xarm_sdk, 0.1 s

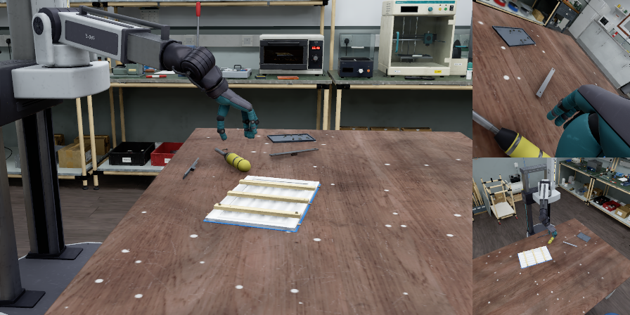R 628 -263 853, 0 0 -100, 88 48 0, 56, tips 15 12 122, 21 83 123, 4 83 123, -13 84 120, -28 85 106. Base. Camera 753 -1671 1165, -9 96 -26, 100 9 0
arm.set_servo_cartesian([628.0, -263.4, 852.7, 179.8, -0.1, 118.7])
arm.set_gripper_position(515)
arm.move_thumb(14.8, 11.7, 122.1)
arm.move_index(21.3, 83.0, 123.4)
arm.move_middle(4.0, 83.2, 123.0)
arm.move_ring(-12.6, 83.5, 119.8)
arm.move_little(-27.7, 84.6, 105.7)
base.move(0.0, 0.0, 0.0)

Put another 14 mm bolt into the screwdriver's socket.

arm.set_servo_cartesian([628.0, -262.3, 853.0, 179.8, -0.1, 118.7])
arm.set_gripper_position(520)
arm.move_thumb(14.8, 11.0, 122.1)
arm.move_index(21.2, 82.3, 123.4)
arm.move_middle(4.1, 83.0, 123.1)
arm.move_ring(-12.6, 83.3, 119.8)
arm.move_little(-27.7, 84.2, 105.5)
base.move(0.1, -3.6, 0.0)
